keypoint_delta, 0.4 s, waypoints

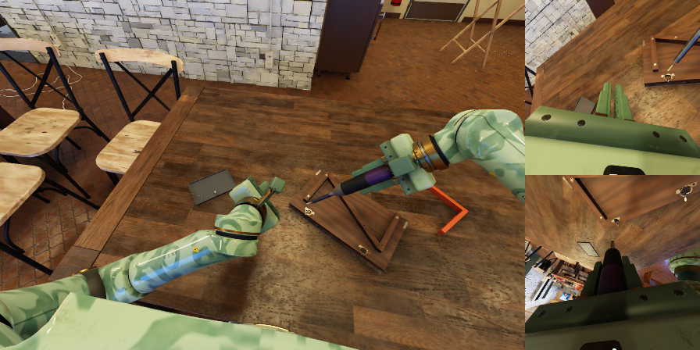R 229 407 292, -61 78 10, 38 40 -83, 33. L 9 463 311, 25 54 81, 59 57 -57, 7. Base. Camera 1395, 0 79 61, 100 0 0

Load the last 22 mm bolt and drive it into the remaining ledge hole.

R495480493600564474608532491 L482489514495508497470525490 B500500500
